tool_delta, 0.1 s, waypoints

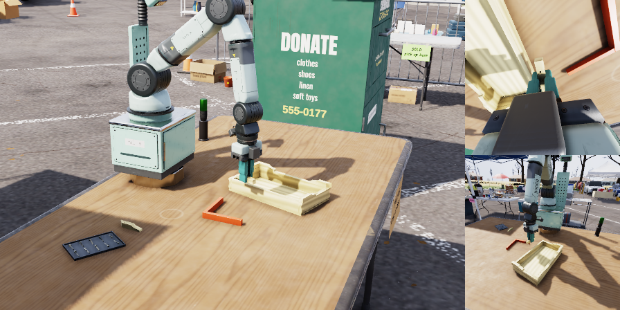R 57 683 1691, 0 100 0, -74 0 -67, 13. Camera 770, 1 34 94, 100 -2 0

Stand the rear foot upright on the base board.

R473485491500500542487
